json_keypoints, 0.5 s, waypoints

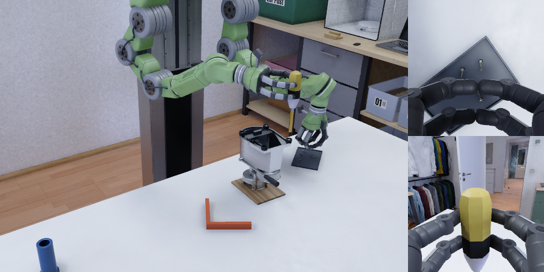R 614 -21 1133, 89 45 -7, 45 -89 0, 26, tips 18 -21 145, 18 21 145, -18 21 146, -18 -21 146. L 481 241 801, -9 1 -100, 6 100 0, 0, tips 18 9 127, 18 -6 126, -18 -7 127, -18 7 127. Base. Camera 1478 -949 1597, -73 51 -45, 57 82 1
{"right": {"points": [506.9, -75.2, 1140.9, 603.3, -0.6, 1132.8, 624.1, -41.8, 1132.7], "thumb": [18.4, -20.7, 145.4], "index": [18.4, 21.4, 145.4], "middle": [-18.4, 21.0, 145.9], "ring": [-18.4, -21.3, 145.6]}, "left": {"points": [492.0, 240.2, 920.7, 481.7, 251.2, 801.2, 480.6, 231.3, 801.2], "thumb": [18.4, 8.8, 127.4], "index": [18.4, -5.7, 126.2], "middle": [-18.4, -7.2, 126.6], "ring": [-18.4, 7.1, 126.5]}, "base": [0.0, 0.0, 0.000]}

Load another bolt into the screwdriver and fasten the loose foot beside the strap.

{"right": {"points": [506.6, -75.2, 1141.6, 606.4, -7.3, 1133.5, 620.5, -35.1, 1133.5], "thumb": [18.4, 10.9, 129.0], "index": [17.4, -24.6, 116.1], "middle": [-19.4, -26.5, 114.3], "ring": [-19.4, 22.2, 120.3]}, "left": {"points": [490.1, 243.3, 881.1, 474.5, 254.3, 761.7, 483.8, 226.3, 761.6], "thumb": [18.4, 13.5, 130.8], "index": [18.4, -12.7, 130.2], "middle": [-18.4, -13.2, 131.0], "ring": [-18.4, 13.2, 131.0]}, "base": [-0.1, 0.1, 0.000]}
